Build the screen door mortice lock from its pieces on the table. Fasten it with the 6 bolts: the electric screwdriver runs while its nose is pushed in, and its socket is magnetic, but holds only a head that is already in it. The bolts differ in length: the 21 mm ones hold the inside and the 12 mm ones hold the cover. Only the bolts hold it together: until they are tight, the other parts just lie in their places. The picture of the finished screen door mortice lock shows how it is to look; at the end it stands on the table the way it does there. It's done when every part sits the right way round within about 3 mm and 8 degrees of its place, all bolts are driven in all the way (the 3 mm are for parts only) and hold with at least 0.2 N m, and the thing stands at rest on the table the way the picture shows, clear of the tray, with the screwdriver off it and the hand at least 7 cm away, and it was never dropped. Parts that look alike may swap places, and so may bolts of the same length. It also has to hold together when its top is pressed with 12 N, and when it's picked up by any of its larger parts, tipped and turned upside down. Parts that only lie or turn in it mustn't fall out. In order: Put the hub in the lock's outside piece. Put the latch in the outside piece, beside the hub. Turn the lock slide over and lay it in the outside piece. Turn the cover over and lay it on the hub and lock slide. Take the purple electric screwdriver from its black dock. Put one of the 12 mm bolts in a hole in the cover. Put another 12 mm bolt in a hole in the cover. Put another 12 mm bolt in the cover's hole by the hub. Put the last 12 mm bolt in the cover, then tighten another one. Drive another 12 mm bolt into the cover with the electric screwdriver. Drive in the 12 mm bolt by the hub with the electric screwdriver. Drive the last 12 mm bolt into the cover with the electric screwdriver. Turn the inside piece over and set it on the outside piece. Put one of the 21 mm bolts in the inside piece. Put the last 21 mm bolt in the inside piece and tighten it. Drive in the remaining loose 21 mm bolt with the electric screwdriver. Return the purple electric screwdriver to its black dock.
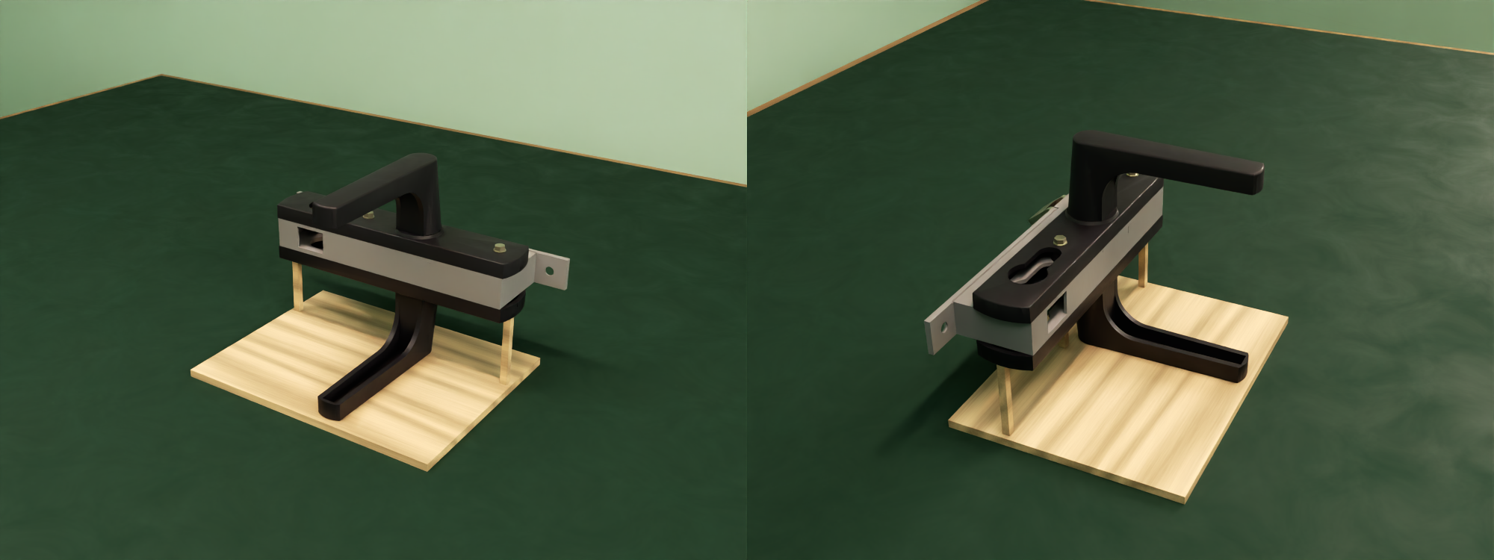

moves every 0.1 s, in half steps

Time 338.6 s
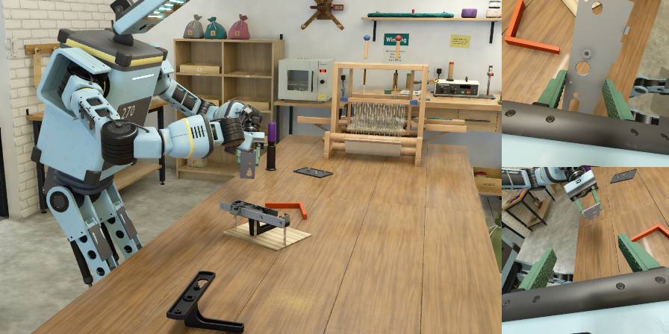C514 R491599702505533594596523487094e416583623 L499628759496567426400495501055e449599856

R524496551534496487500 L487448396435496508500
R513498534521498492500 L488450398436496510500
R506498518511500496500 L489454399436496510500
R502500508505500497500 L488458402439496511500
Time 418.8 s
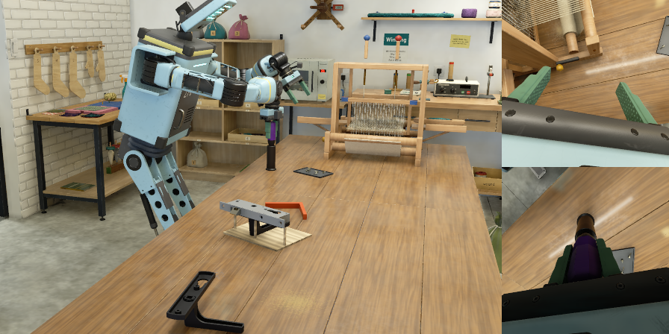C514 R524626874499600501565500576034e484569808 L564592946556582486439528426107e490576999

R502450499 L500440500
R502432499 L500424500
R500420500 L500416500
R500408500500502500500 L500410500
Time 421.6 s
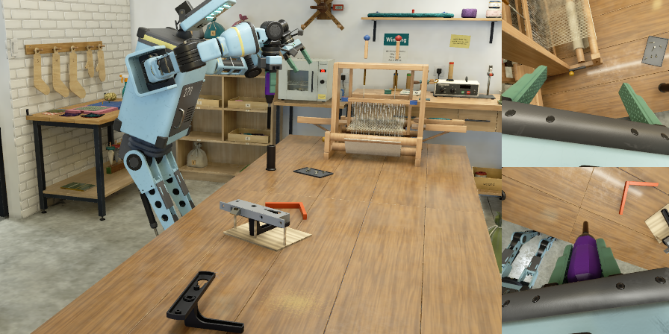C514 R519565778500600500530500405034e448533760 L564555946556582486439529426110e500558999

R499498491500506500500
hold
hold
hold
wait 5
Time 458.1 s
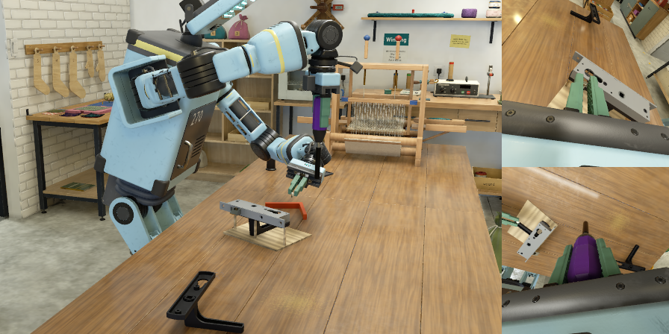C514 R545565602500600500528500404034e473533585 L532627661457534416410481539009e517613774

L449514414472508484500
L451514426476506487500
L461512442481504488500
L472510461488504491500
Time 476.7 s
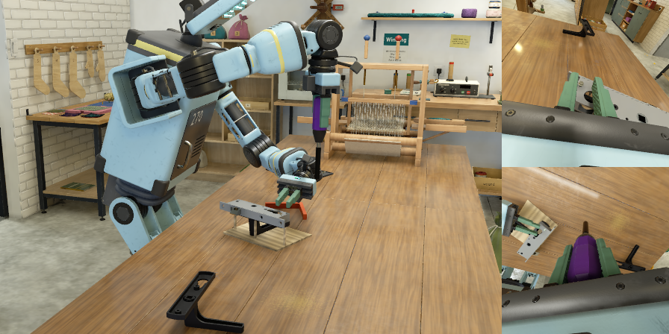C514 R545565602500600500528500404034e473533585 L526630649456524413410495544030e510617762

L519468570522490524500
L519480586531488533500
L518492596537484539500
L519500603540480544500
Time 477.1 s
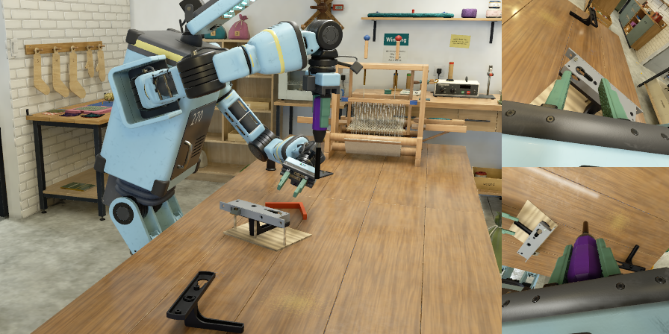C514 R545565602500600500528500404034e473533585 L530626668459535416411463528043e515615779

L518502604541478545500
L516504605541476545500
L516506605541474545500
L517508606543472544500
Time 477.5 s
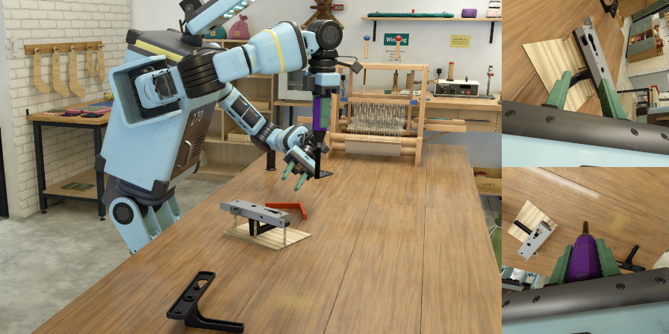C514 R545565602500600500528500404034e473533585 L534628691461547421427432496043e516610798

L517508606542470543500
L517508606541468541500
L519510605540466539500
L520510607540464539500
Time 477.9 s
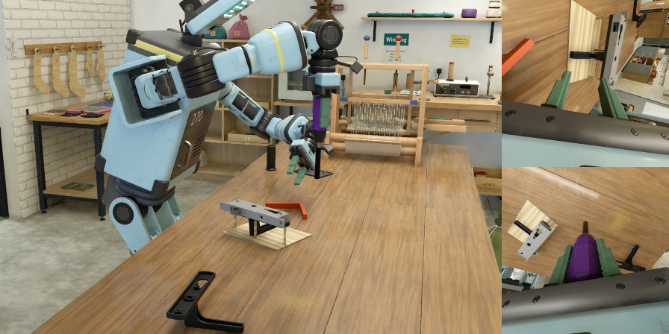C514 R545565602500600500528500404034e473533585 L538630714464559427456421458043e515602816

L517510606539462537500
L517510606538460536500
L517508606538458536500
L517510606537456534500
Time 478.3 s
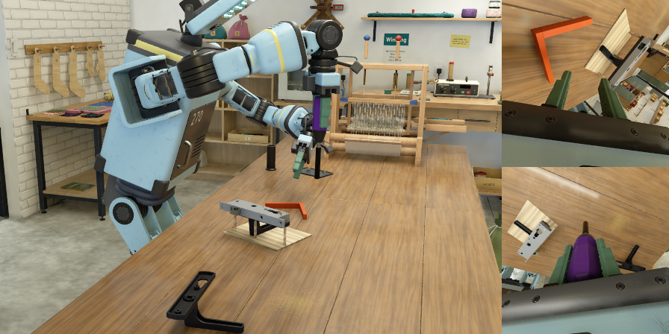C514 R545565602500600500528500404034e473533585 L542631737468569435494430428043e511592831

L517512606537456531500
L517512606537454531500
L519512605534452529500
L520514607533450527500
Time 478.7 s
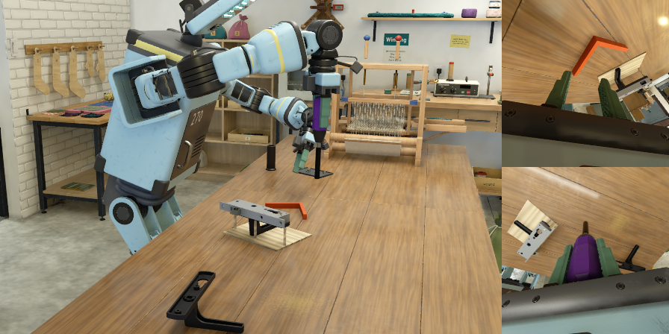C514 R545565602500600500528500404034e473533585 L545634760473578444535454418043e505582842

L518514608534450526500
L518514608533450524500
L518514608532448523500
L518512608531446521500
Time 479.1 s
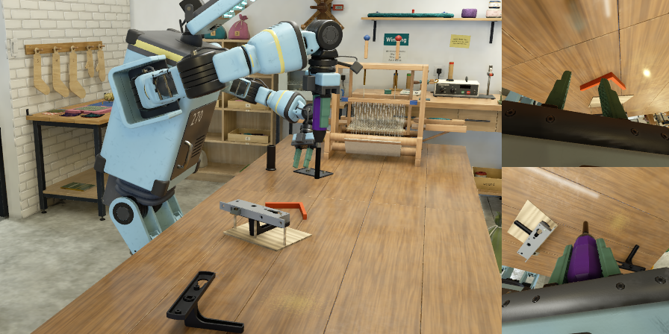C514 R545565602500600500528500404034e473533585 L549637783478586455571483432043e500572849

L518514608530444519500
L520516607531444517500
L520516607529444513500
L519516610528442511500
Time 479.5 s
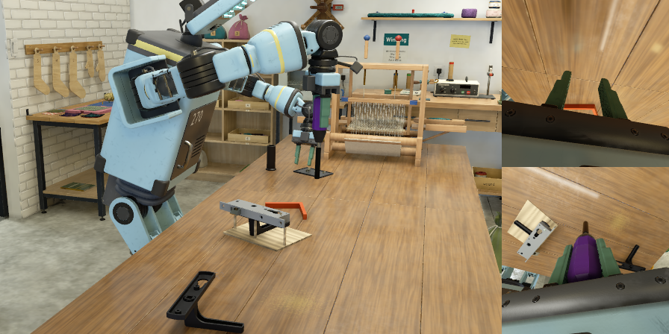C514 R545565602500600500528500404034e473533585 L554640807484593466594504467043e495565852

L519516610526440512500
L518516608525440511500
L518516608526440508500
L518516608524440505500
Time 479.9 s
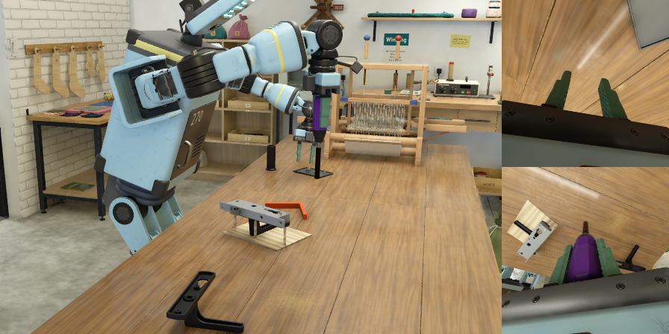C514 R545565602500600500528500404034e473533585 L558644830490597478598513513043e493562854

L519518610523438503500
L521520609522436501500
L520520604521438499500
L517522599520442498500
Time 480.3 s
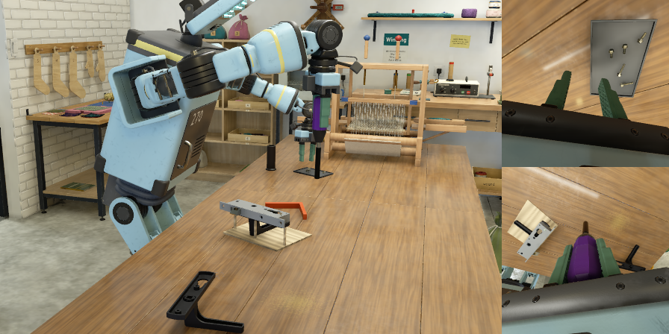C514 R545565602500600500528500404034e473533585 L562648853496599490581509558043e493562854

L515526591517448497500
L511528573514458496500
L508524553511468498500
L506518529506482499500
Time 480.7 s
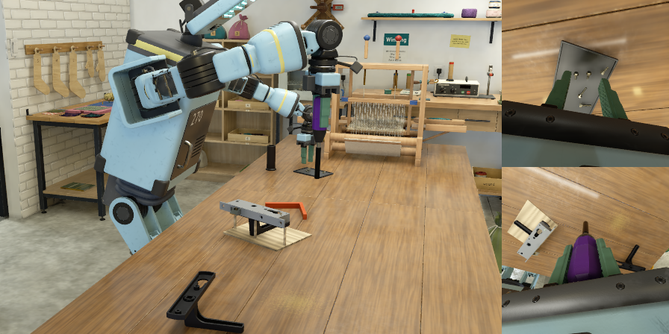C514 R545565602500600500528500404034e473533585 L564653867499600498561502579043e495567852

L503512512503494498500
L500508504502498499500
L499504503
L501502502
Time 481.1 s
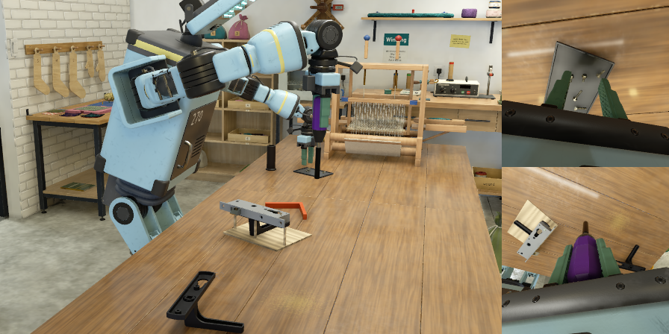C514 R545565602500600500528500404034e473533585 L564655868500600499559501580043e496569851

hold
hold
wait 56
L500502500500500500470
L500506500500498500500
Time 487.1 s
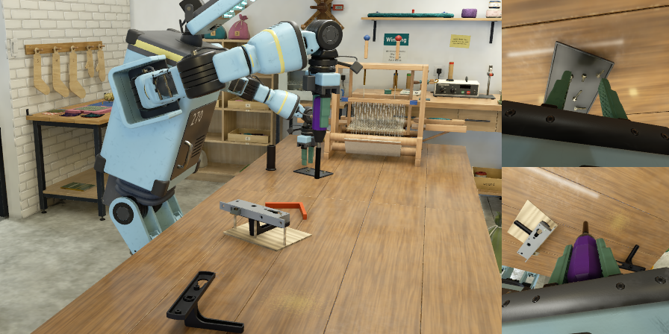C514 R545565602500600500528500404034e473533585 L564655868500600499560501580039e496569851

L499512498
L499518498500498500500
L500520500
L500520500500498500500
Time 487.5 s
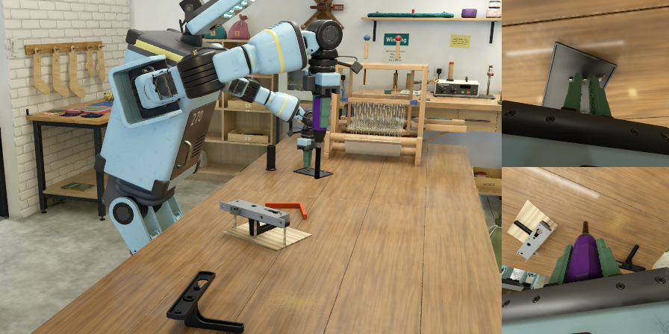C514 R545565602500600500528500404034e473533585 L564658868500600499558501581013e497571850

L500518500
L500514500
L500506500
L500502500
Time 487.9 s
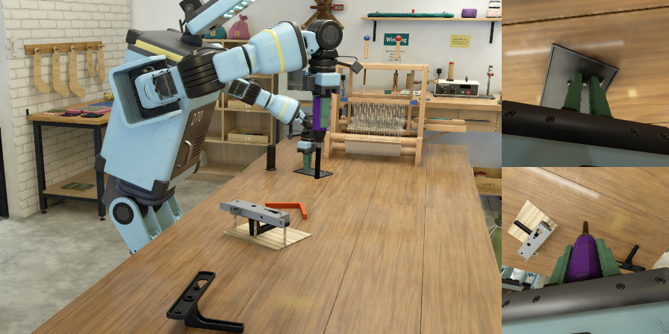C514 R545565602500600500528500404034e473533585 L564661868500600499558501582013e497573850

hold
hold
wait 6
L500500500500500500488
hold
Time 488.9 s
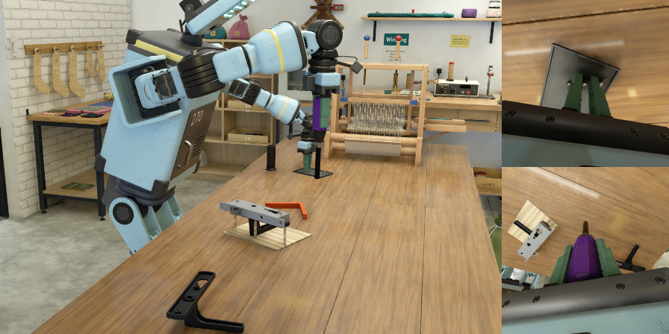C514 R545565602500600500528500404034e473533585 L564661868500600499558501582009e497573850

hold
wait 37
L500498500
L500492500
L500486500
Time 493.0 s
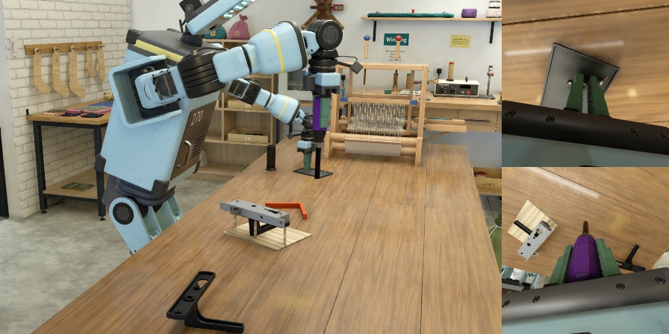C514 R545565602500600500528500404034e473533585 L565660868500600499558501582009e497572850

L498476492500504500500
L497470479496512500500
L493466457491524501500
L491468438488534500500
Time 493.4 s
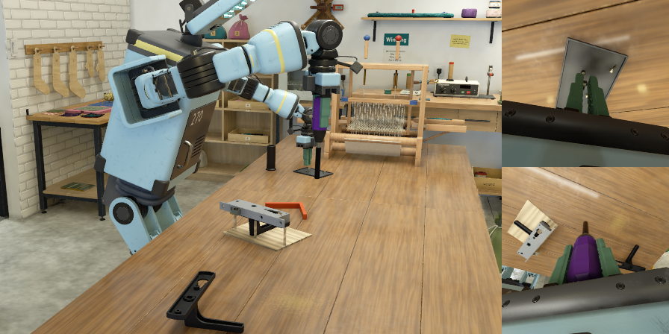C514 R545565602500600500528500404034e473533585 L564654861500600496568503573009e495567852

L486476418486544499500
L482484404483554499500
L481490395480560498500
L481492390479560496500
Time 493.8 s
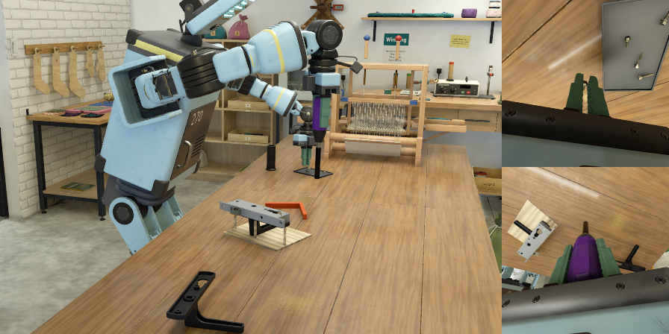C514 R545565602500600500528500404034e473533585 L560650841497599484591509540009e492563854

L483492389479560492500
L484490391478558490500
L482490392477558488500
L481492390477558486500
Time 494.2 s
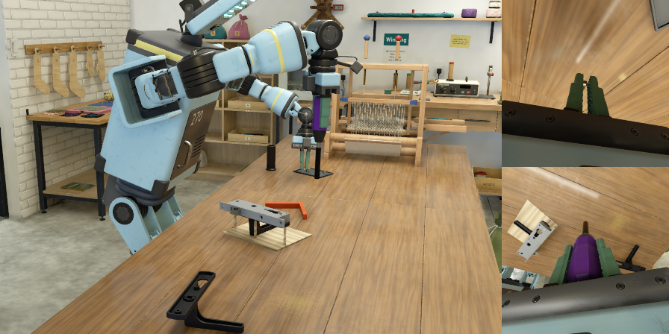C514 R545565602500600500528500404034e473533585 L556648817495595470600504496009e492563854

L481492390477556486500
L483492389476556484500
L485490393476556479500
L485490393477554477500e516524488
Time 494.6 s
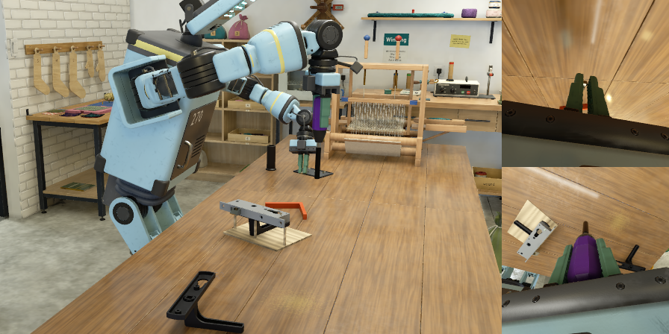C514 R545565602500600500528500404034e473533585 L552647793492590457589487456009e494568853

L482490392477554477500
L481490390476552475500
L483490389475552473500
L484490391474550471500
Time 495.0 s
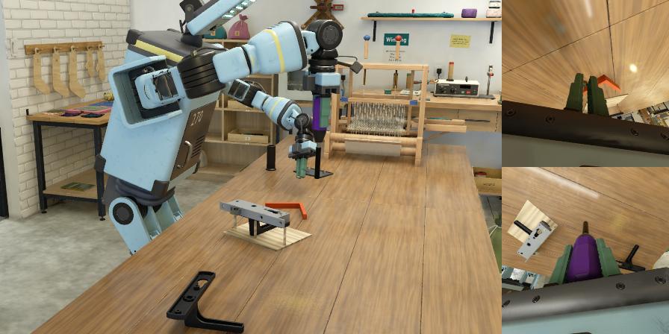C514 R545565602500600500528500404034e473533585 L548644770489583445561462430009e498575849

L484490391474548469500
L482490392475548466500
L480488393475546466500
L481488395474544464500
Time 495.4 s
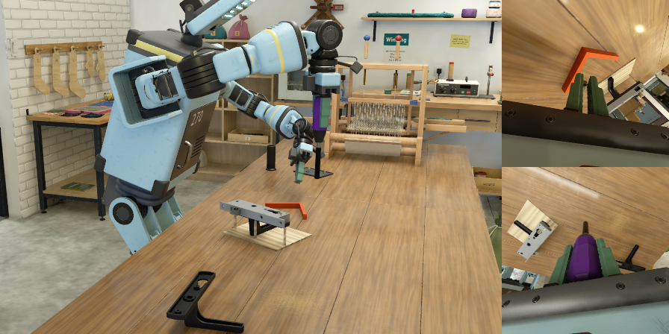C514 R545565602500600500528500404034e473533585 L544642746487574434522437425009e502586842

L481488395473544463500
L480490393473542463500e521546450
L482488392474540460500
L483488394473538458500
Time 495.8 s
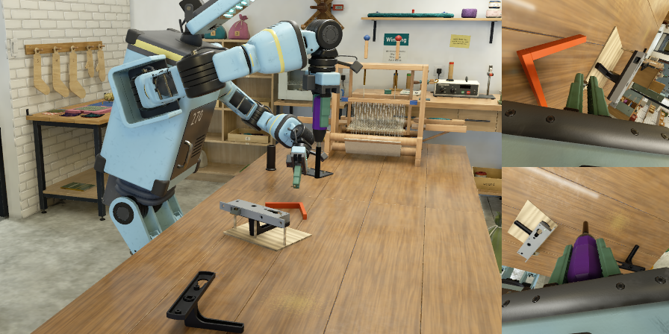C514 R545565602500600500528500404034e473533585 L541639723485564424479423439009e507596831

L480490393472536456500
L480488393472536456500
L482486392472534454500
L484486395471530452500
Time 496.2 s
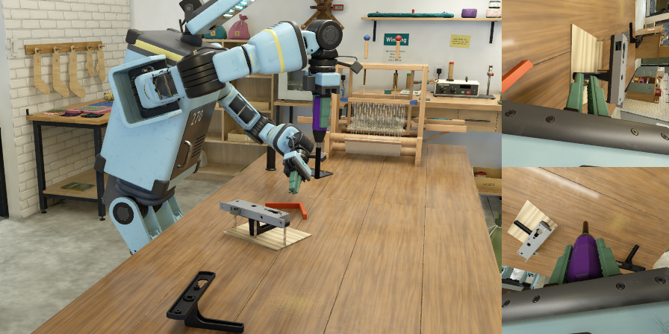C514 R545565602500600500528500404034e473533585 L536637700483552416440427467009e510607816

L481488395471530452500
L484488395471528452500
L486488394472526449500
L484490395471524447500
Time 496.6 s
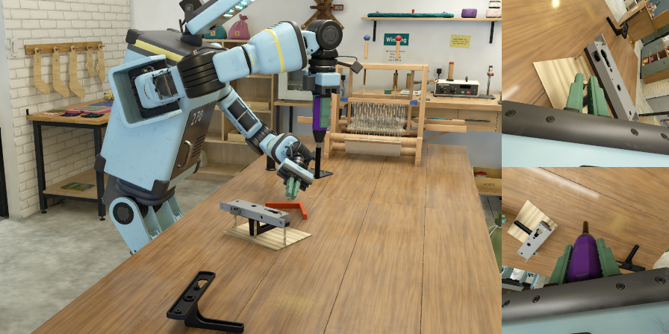C514 R545565602500600500528500404034e473533585 L533634677482540410413451496009e511614799

L482488396471522447500
L481488397472520449500
L484488407474516453500
L486490422476512460500
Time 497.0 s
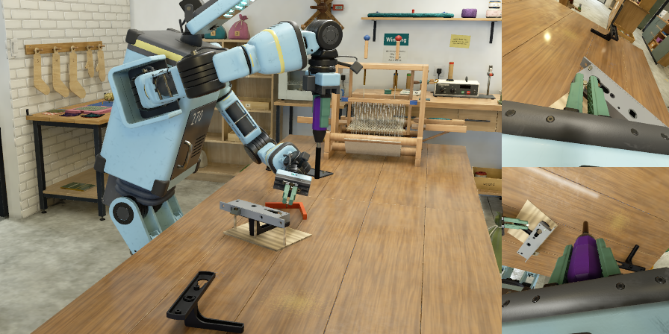C514 R545565602500600500528500404034e473533585 L529632656481527406402486516009e510618781

L491494445483508471500
L494496466490504480500
L497498483496502489500
L499498491497502495500
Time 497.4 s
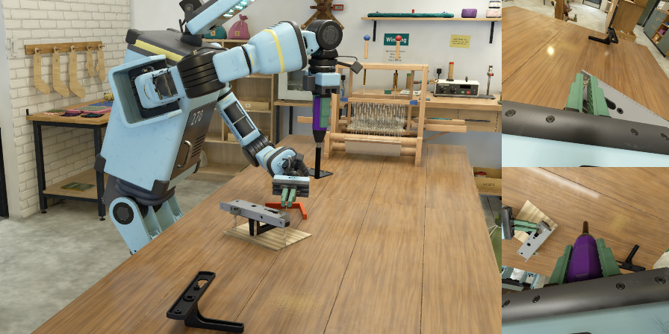C514 R545565602500600500528500404034e473533585 L528631649481523405402500519009e509619773

hold
hold
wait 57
L500502500
L500504500
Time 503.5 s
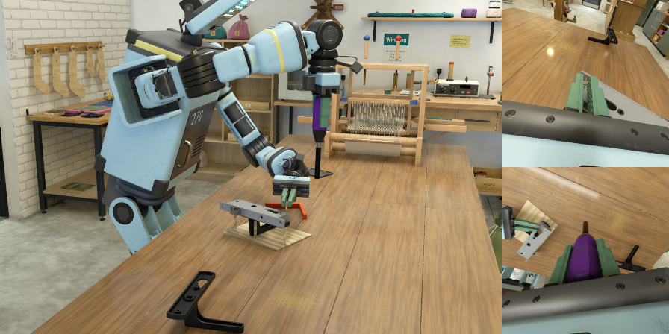C514 R545565602500600500528500404034e473533585 L528631648481523404402500520009e509619772

L499508498
L500508500
L500508500
L501506502502500499500
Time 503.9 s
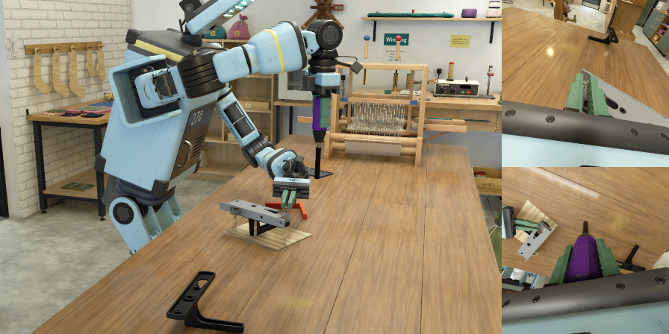C514 R545565602500600500528500404034e473533585 L528633648481522404402500520009e508620772

L500506500
L500504500
L498506501
L500506500
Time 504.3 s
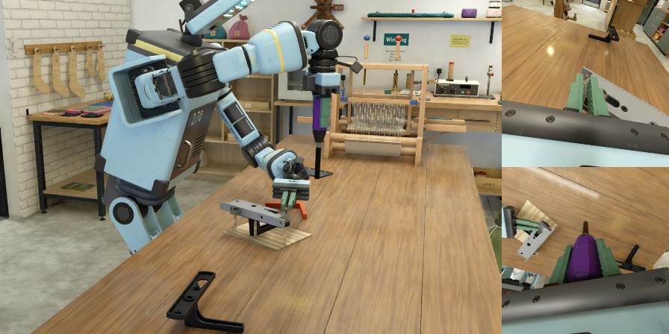C514 R545565602500600500528500404034e473533585 L528634648481523405402500520009e508620772

L500508500
L500510500
L500508500
L500508500
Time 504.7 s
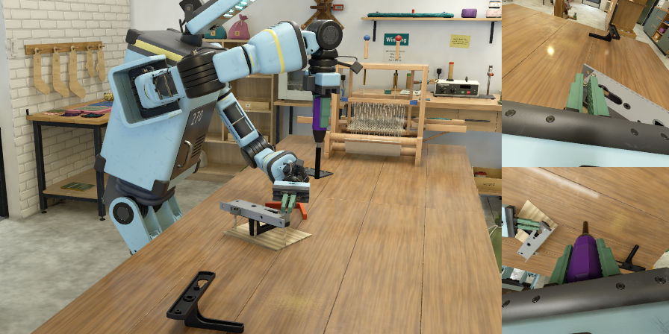C514 R545565602500600500528500404034e473533585 L528636648481523405402500520009e507620771

L500508500
L500500500
hold
hold
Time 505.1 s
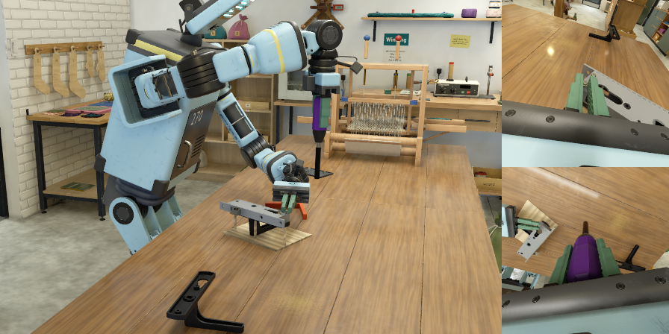C514 R545565602500600500528500404034e473533585 L528636648481523405402500520009e507620771

hold
hold
hold
hold
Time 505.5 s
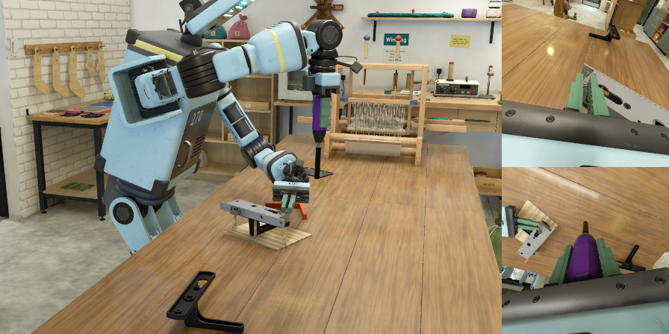C514 R545565602500600500528500404034e473533585 L528636648481523405402500520009e507620771

hold
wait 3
L500500500500500500514
L500500500500500500509
hold
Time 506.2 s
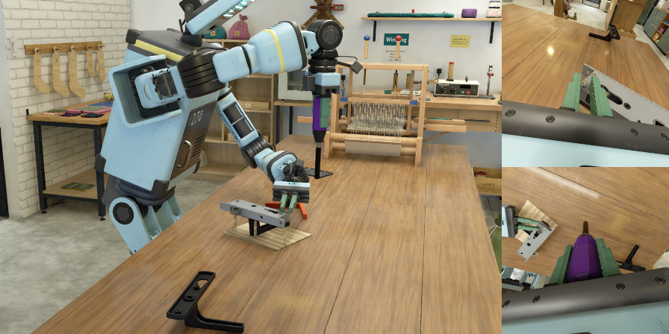C514 R545565602500600500528500404034e473533585 L528636648481523405402500520020e507620771

hold
hold
hold
hold
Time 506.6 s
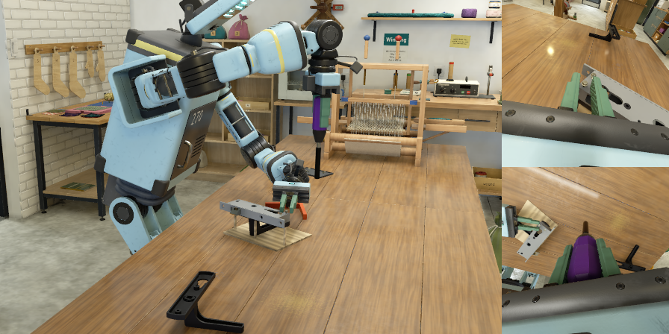C514 R545565602500600500528500404034e473533585 L528636648481523405402500520018e507620771

hold
hold
hold
hold
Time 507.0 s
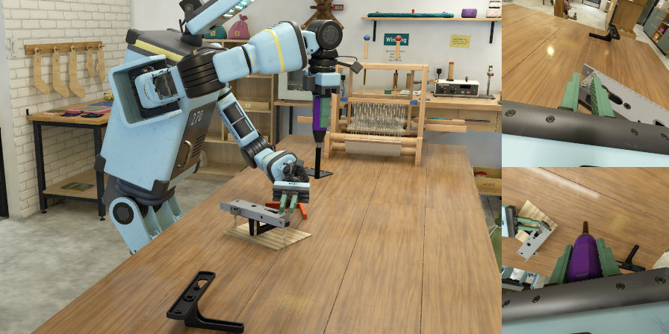C514 R545565602500600500528500404034e473533585 L528636648481523405402500520018e507620771

hold
hold
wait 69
L499498503
L501492506
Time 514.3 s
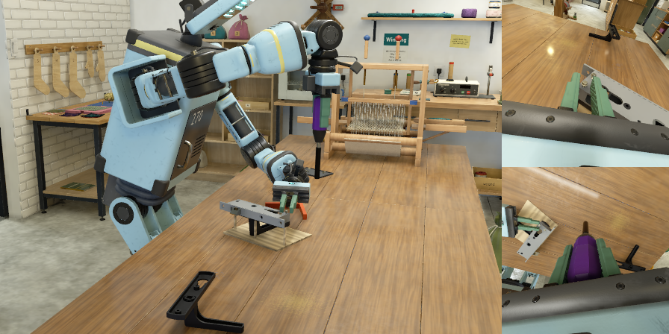C514 R545565602500600500528500404034e473533585 L528636648481523405402500520018e507620771

L503486512
L504476523502500503500
L505472536505498509525
L508472553509494518500
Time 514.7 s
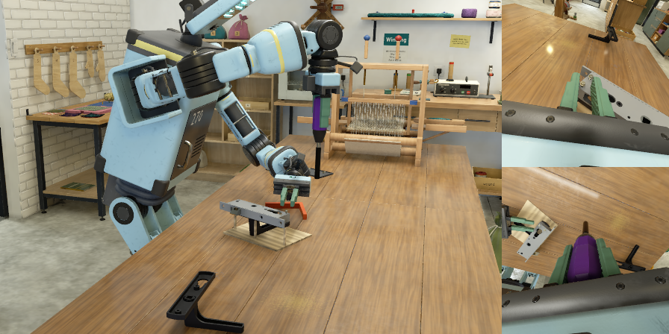C514 R545565602500600500528500404034e473533585 L529631653481524405402497519026e510619776

L511478570515490529500
L515490587521486539500
L515502598526484547500
L513512604529480553500
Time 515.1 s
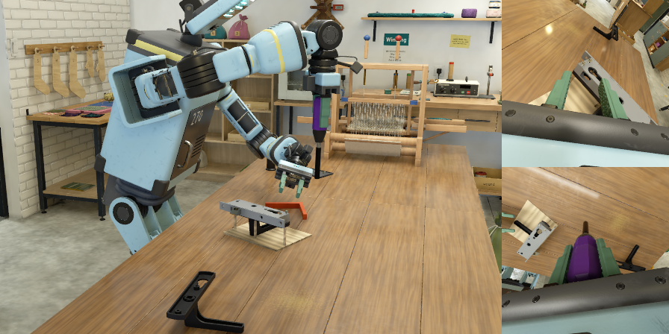C514 R545565602500600500528500404034e473533585 L532629671482534407405468507043e512615793

L514514606530476554500
L516516605530474554500
L516514605529472553500
L514514606529470553500
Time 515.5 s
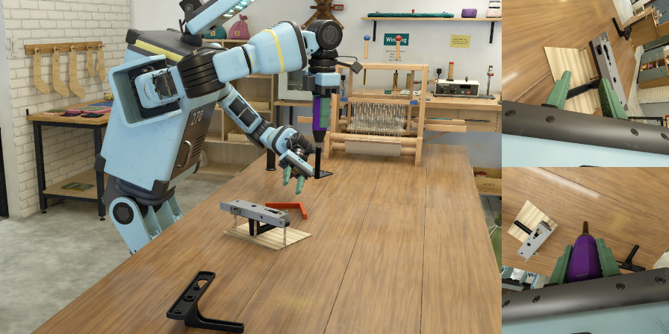C514 R545565602500600500528500404034e473533585 L535632694484547413426436479043e511609811

L515514607529468553500
L517516606530466550500
L517516606529464548500
L516514605528464546500
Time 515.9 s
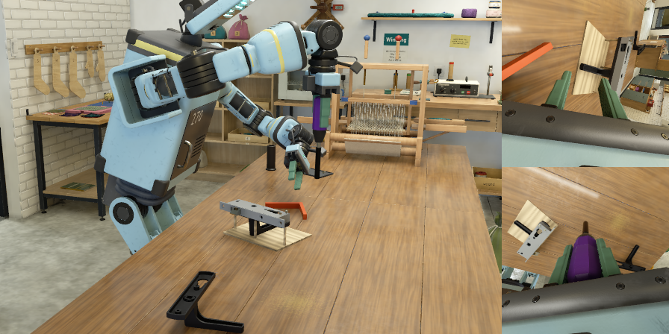C514 R545565602500600500528500404034e473533585 L539635717485560421463423449043e508599827

L516514605528462546500
L518514608528458544500
L516514609529458541500
L516512609528456539500
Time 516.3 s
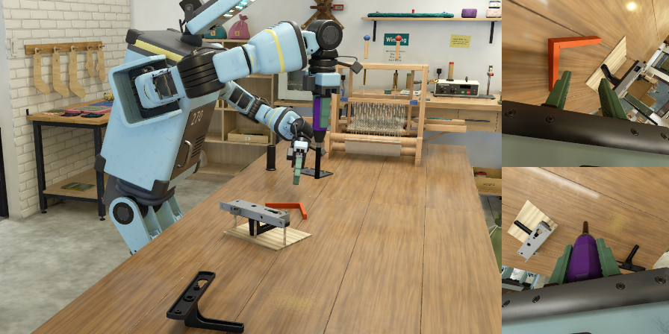C514 R545565602500600500528500404034e473533585 L543638740487571431507431428043e503588839

L517512606527454537500
L517514606527452537500
L517514606526450536500
L518512608527448533500
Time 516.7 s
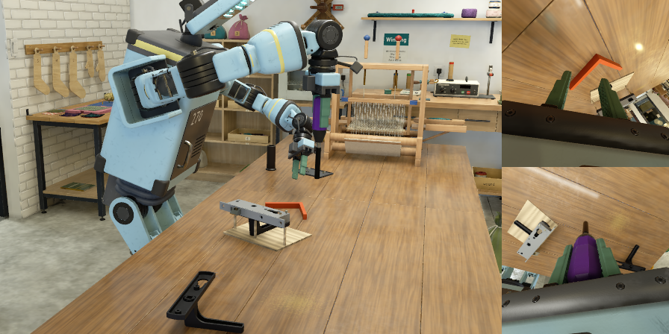C514 R545565602500600500528500404034e473533585 L546641763489580441550453427043e499577847

L518512608526448531500
L517514606525448530500
L516514609525446527500
L516514609526444524500
